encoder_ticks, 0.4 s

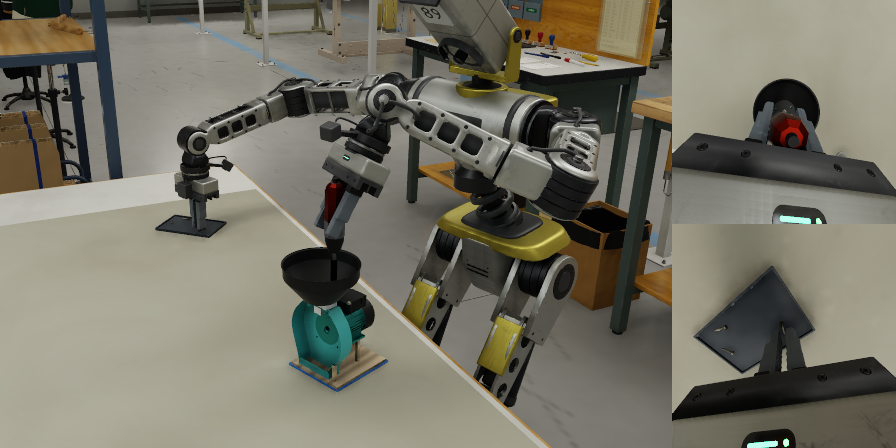R joints 35 80 -47 77 85 -77 -13, 373 -564 25, 0 0 -100, -11 99 0, 8. L joints 90 32 -68 94 70 -91 44, 551 108 276, 47 -12 -87, -26 -97 -1, 30. Torso joints 352. Base. Camera 1278 920 724, -62 -68 -38, -74 67 1
2448,2964,1509,2921,3016,1177,1904,8,3071,2409,1269,3122,2846,1012,2545,30,352,0,0,2048

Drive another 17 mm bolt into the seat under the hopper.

2439,2952,1505,2908,3012,1192,1905,9,3068,2408,1268,3121,2844,1013,2545,0,352,0,0,2048
